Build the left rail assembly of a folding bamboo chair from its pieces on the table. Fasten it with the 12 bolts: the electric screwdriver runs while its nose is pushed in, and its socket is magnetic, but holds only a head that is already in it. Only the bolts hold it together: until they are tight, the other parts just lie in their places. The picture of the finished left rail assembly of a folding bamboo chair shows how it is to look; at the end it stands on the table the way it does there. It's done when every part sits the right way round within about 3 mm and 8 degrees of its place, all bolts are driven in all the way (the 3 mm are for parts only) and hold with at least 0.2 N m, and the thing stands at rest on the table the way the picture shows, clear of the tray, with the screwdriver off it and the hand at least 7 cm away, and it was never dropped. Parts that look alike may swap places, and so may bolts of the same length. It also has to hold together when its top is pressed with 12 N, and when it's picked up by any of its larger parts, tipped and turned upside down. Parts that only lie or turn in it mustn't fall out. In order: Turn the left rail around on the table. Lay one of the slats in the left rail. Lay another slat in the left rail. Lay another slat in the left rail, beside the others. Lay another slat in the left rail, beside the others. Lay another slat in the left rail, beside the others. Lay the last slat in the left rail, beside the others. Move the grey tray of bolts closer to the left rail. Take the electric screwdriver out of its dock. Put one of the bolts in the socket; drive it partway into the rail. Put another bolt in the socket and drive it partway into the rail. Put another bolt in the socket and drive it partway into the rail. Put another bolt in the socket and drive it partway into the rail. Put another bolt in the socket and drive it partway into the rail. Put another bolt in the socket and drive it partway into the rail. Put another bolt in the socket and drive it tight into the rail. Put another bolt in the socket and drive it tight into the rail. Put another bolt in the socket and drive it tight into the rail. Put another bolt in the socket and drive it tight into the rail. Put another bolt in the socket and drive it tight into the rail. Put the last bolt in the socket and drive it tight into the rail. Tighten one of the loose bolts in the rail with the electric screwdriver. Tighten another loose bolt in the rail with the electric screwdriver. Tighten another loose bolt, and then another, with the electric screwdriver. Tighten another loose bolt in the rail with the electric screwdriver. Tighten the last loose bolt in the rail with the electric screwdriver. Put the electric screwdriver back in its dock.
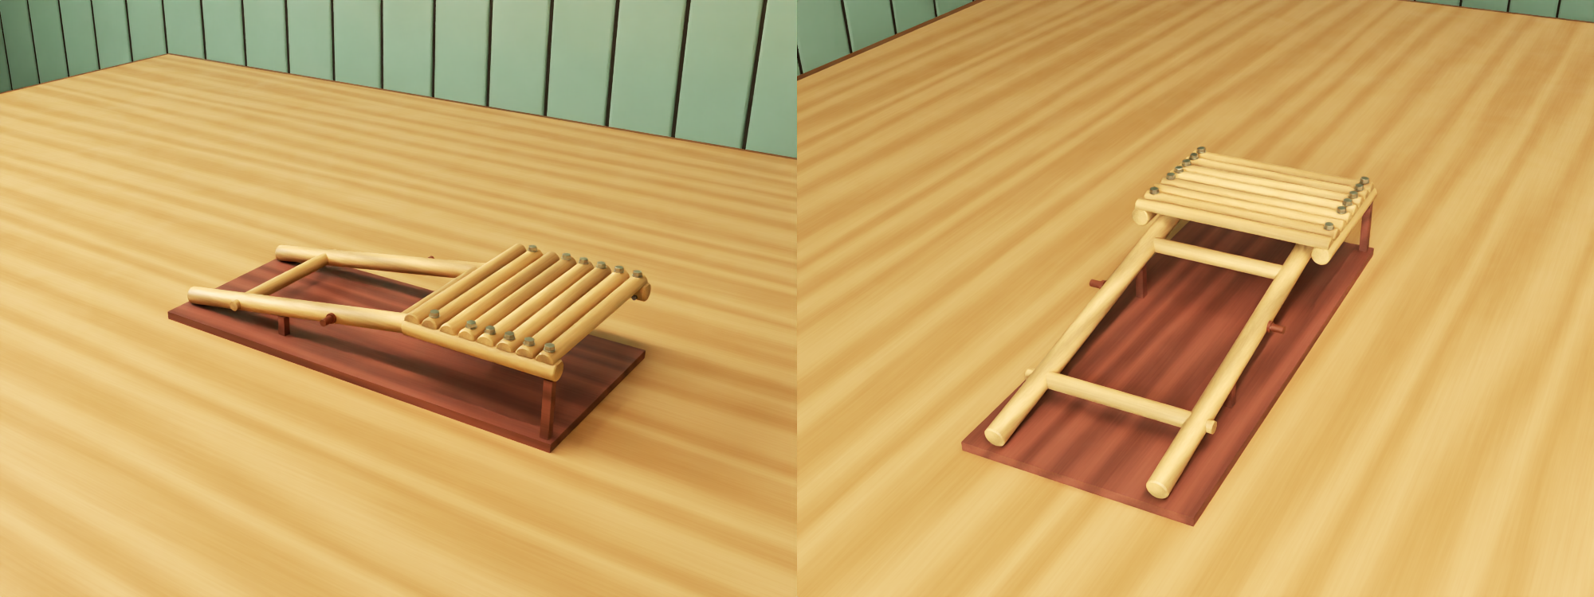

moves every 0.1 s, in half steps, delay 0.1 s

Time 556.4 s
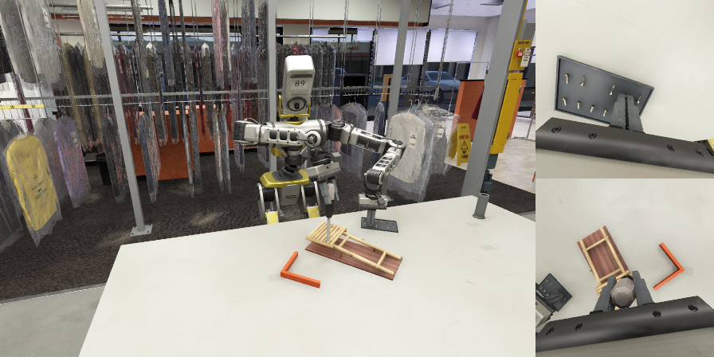C520 R554604473525592470422501437028e479554526 L610658531500600500402500519002e651590589

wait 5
L500500500500502502500
R500502500 L500492500500504504500
L496480498498508508500
R500506500 L486466488494516514500
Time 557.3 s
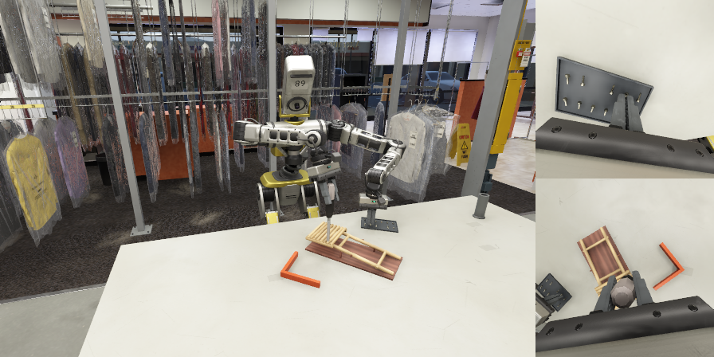C520 R554604473525592470422500437028e479554526 L609656531497600499403497523002e652590590

R500508498 L474462474490526522500
R500510498 L454464454486534530500
R500510500 L438470438482538536500
R500510500 L430472428478542538500
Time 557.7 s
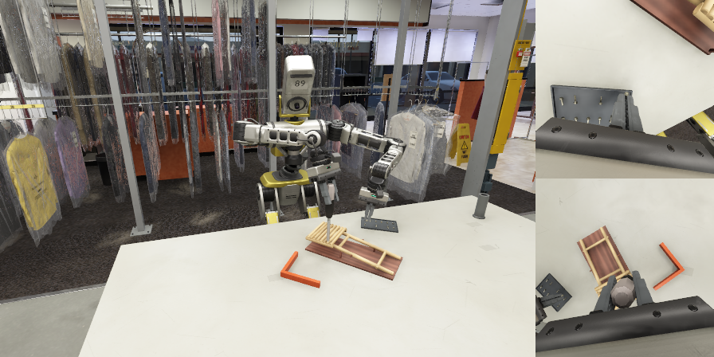C520 R554604473525592470422501437028e479555526 L602649524479597493411484543002e652589589

L426472424474542538500
R500510498 L422474424470542538500
L422474424466540536500
L422474422464536536500
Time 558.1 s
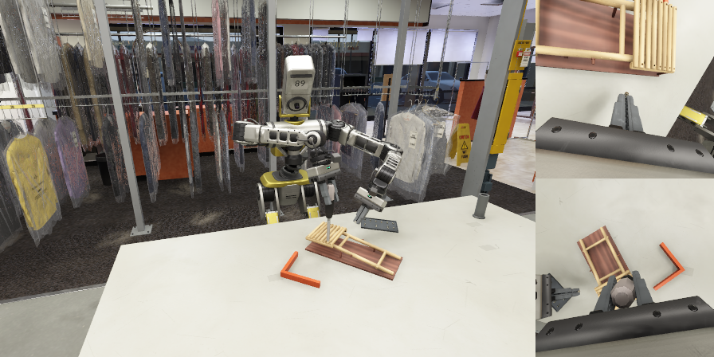C520 R554605473525592470422501437028e479555526 L583642505445582485441474576002e642595579

L422474424460534536500
L420478432456532536500
L422486446458530532500
L430502464462524526500
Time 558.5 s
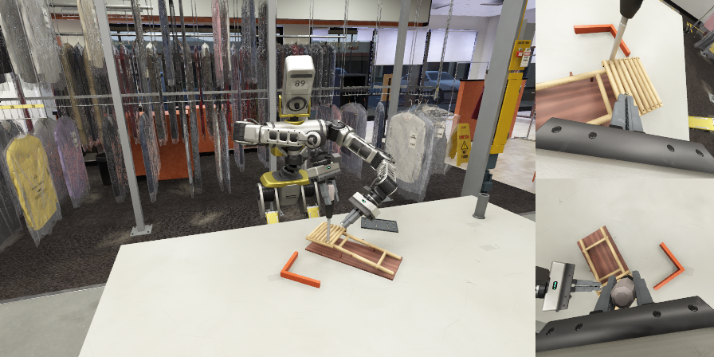C520 R554605473525592470422501437028e479555526 L568637491424562480465486593002e632601572

L444516480470516520500
L464520490482508512500
L480516496492504506500
L492514498
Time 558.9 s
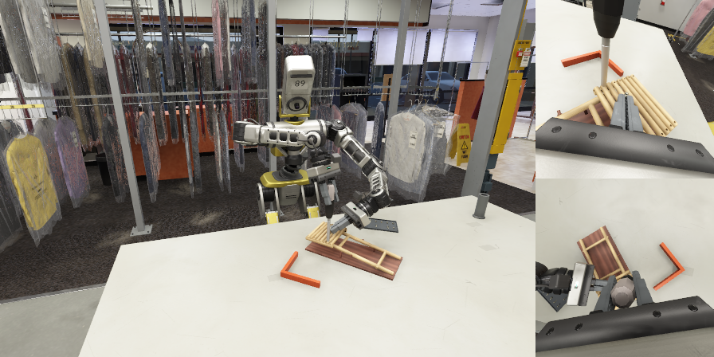C520 R554605473525592470422501437028e479555526 L557640487415548479476500597002e621608569

L498514500
L500510500
hold
L500512500
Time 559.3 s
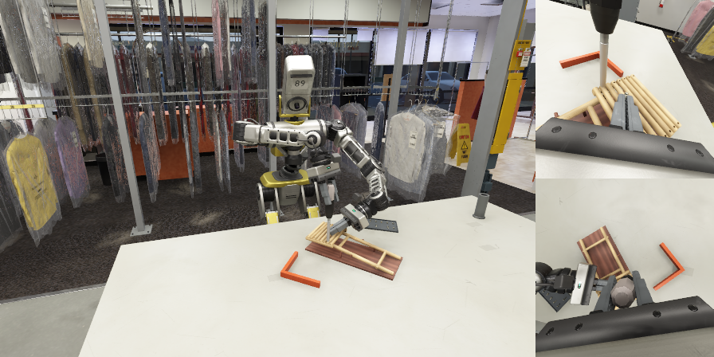C520 R554605473525592470422500437028e479555526 L556641487414546479476501597002e620609568

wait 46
R500506498
R500502498
R498496498
R498486498
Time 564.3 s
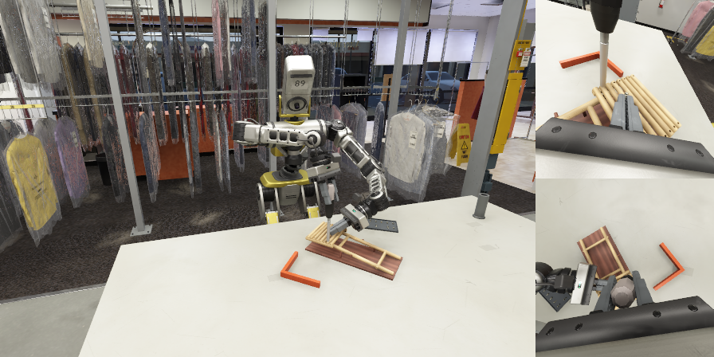C520 R554604473525592470422500437028e479555526 L556641487414546479476501597002e620609568

R500468500 L502510502
R502452504 L504506502
R512448514e508470510 L506500504
R522448528 L514490510502500500500
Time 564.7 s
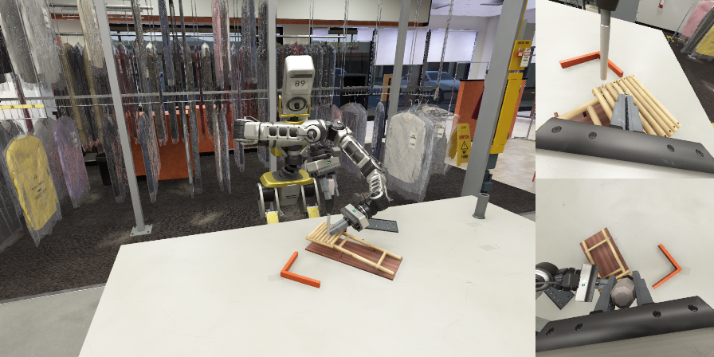C520 R554597473525592470422501437028e479551527 L557641487414547479476501597002e621609569

R534452548 L526480520500500506500
R544458564 L536476534496500514500
R552466576 L550482548494500522500
R558474582e530470516 L560484560494500528500
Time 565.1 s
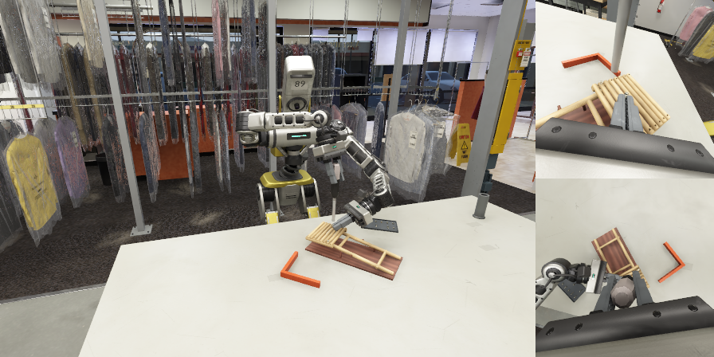C520 R561588483525592470422501437028e482546529 L562638491412542478476500597002e627611574

R558480578 L562484572494500530500
R556484572 L556482574494502526500
R552490568 L550480566494502520500
R546498560e536484514 L540482554496502516500
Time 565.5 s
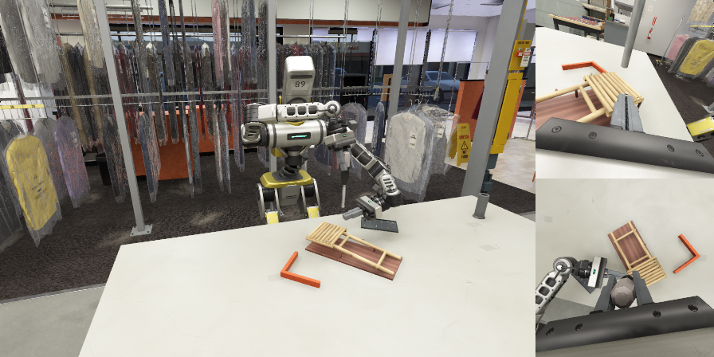C520 R574584500525592470422501437028e490540532 L575634506406523476476500597002e637618591

R538502550 L528488538498500512500
R528504538 L516494524
R518504524 L506496510500502502500
R512502514
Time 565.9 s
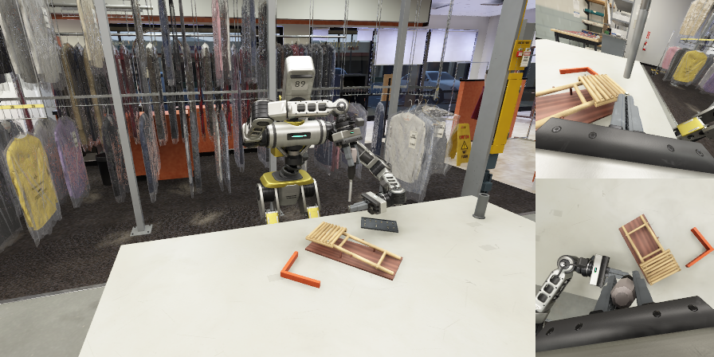C520 R582584512525592470422501437028e497538535 L581631515404514476476500597002e642619600

hold
hold
hold
hold
hold
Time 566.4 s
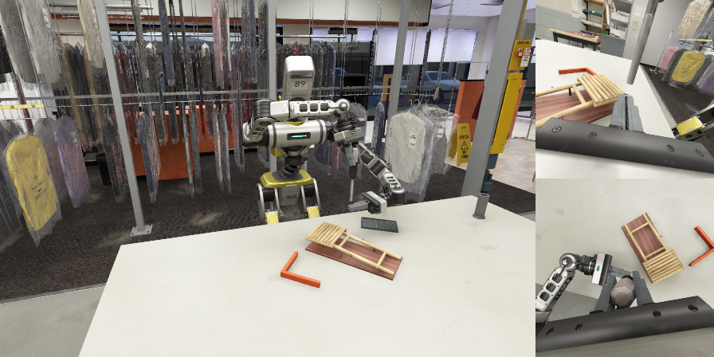C520 R584584514525592470422501437028e498538535 L582631516404514477476500597002e642619600

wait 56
R500502502
R498510500
R496518500
R496520500
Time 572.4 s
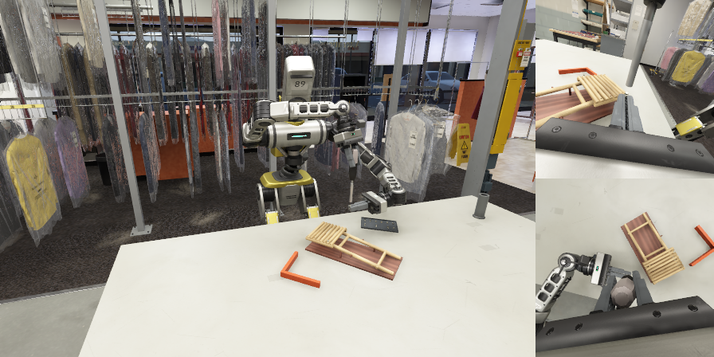C520 R584586513525592470422501437028e498538535 L582631516404514477476500597002e642619600

R498518500
R498514500
R498512500
R500512500
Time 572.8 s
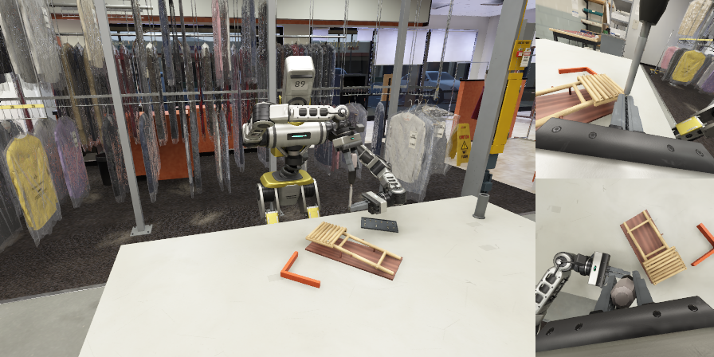C520 R583590514525592470422501437028e497540534 L582631516404514477476500597002e642619600

R500512500
R500512502
R500512502
hold
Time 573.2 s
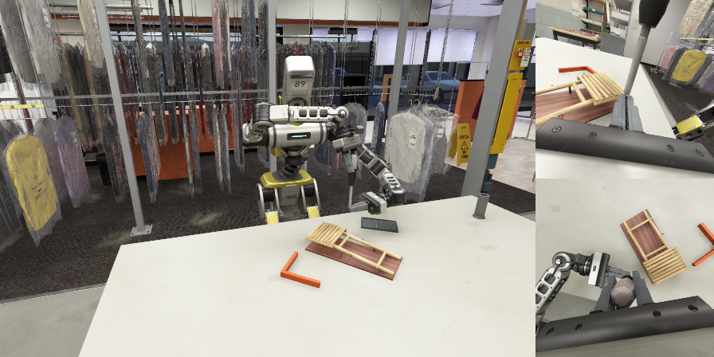C520 R583591514525592470422501437027e497540534 L582632516404515477476500597002e642618600

R500506500
R500498500
R498494500e500492504
R498492500
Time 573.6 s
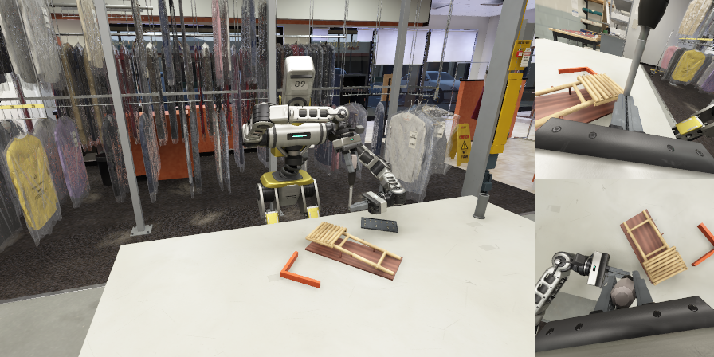C520 R583590513525592470422501437027e497540534 L582631516404514477477500597002e642618600

R500494502
hold
hold
hold
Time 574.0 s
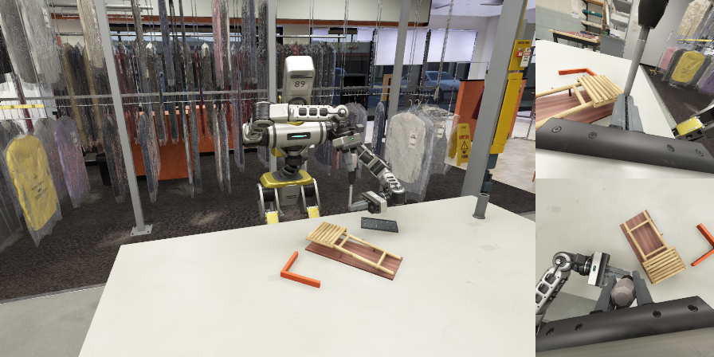C520 R583590514525592470422501437027e497539534 L581630515404513477477500597002e642619600

hold
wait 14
L500504500500500500515
L500504500500500500512
hold
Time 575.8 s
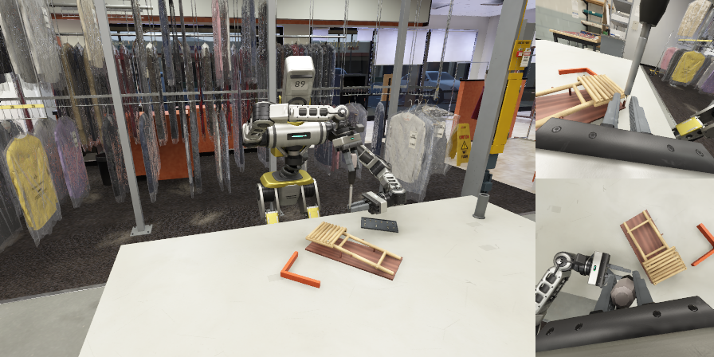C520 R583590514525592470422501437027e497539534 L582631515404513477476500597017e642619600

hold
L502498502
L510496504
L520496506498500496500
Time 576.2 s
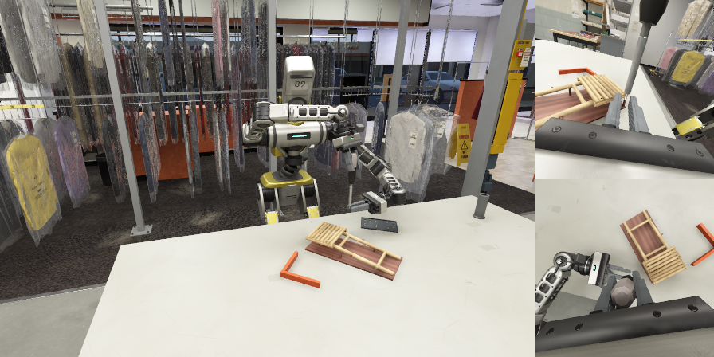C520 R583589514525592470422501437027e497539534 L582631516404513477477500597014e642619600

L528498508494502492500
R496498498 L532498508486504486495
R492498492 L534498508478506476500
R482500482 L530498508470510466500
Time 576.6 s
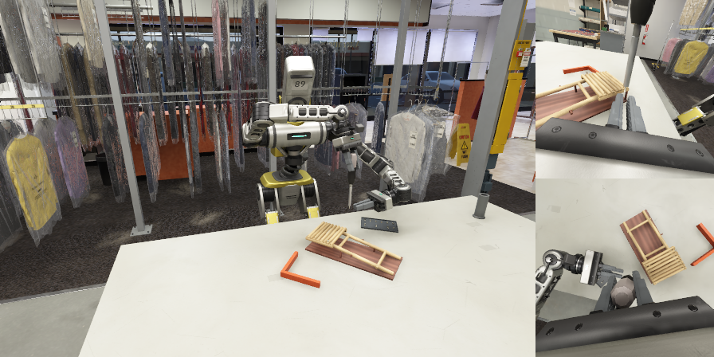C520 R582589513525592470422501437027e497539534 L589630518405522477480513597008e645615602

R468502468 L526500508464516458500
R454504454 L520502506460520454500
R442506442 L518502506460524454500
R436506436e448512490 L520502506462526454500e516466492
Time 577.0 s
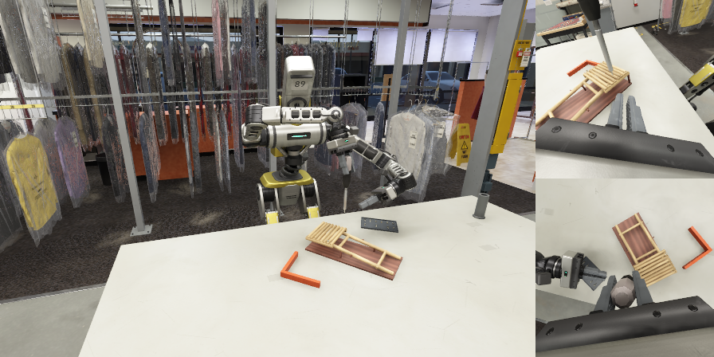C520 R575590505525592470422501437027e491541532 L594631519412544480500540591008e648610602

R436504432 L522502506464528454500
R438506432 L522502508466532454500
R444512436 L520506508468536456500
R452516444 L522510506472540456500
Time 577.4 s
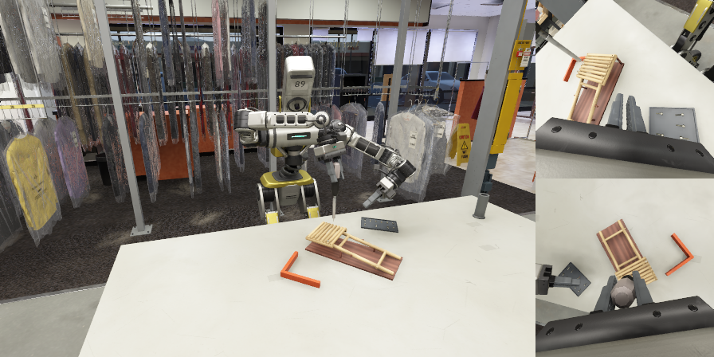C520 R561592490525592470422501437027e480545530 L599631521428568484537557573008e651604600

R456518454e476514496 L524516506474542456500
R460522462 L522522508476544456500
R468522470 L522528510480546458500
R478518478 L524528508484548460500
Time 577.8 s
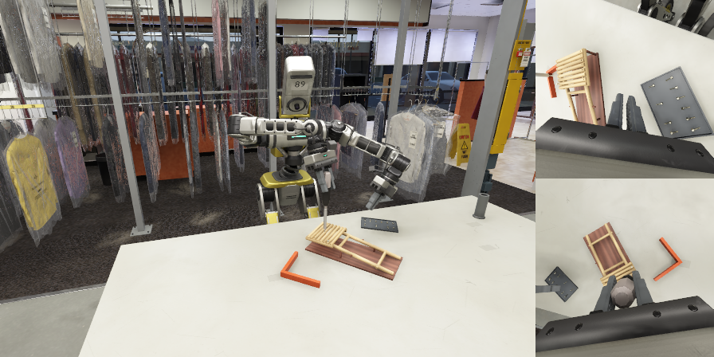C520 R551598479525592470422501437027e473550528 L604636522453588490579547539008e652600596

R486512484 L526528508488550460500
R492506492 L526528508490552460500
R498500498 L524526506494552460500
L522524506498550464500
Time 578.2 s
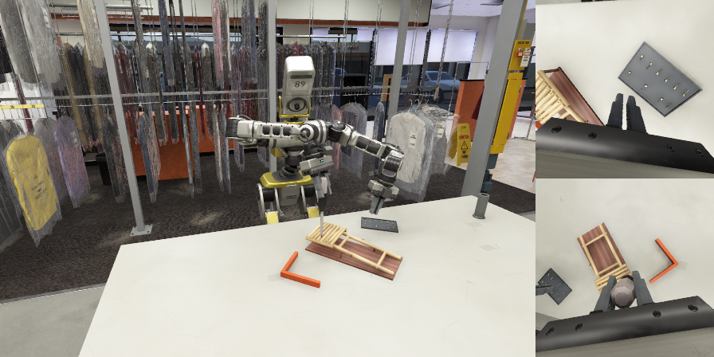C520 R549600476525592470422501437027e472552528 L609642524476597495597524505008e651598593

L520520506500544468500
L518516504500536474500
R500498500 L512510504500524484500
L506506502500514490500
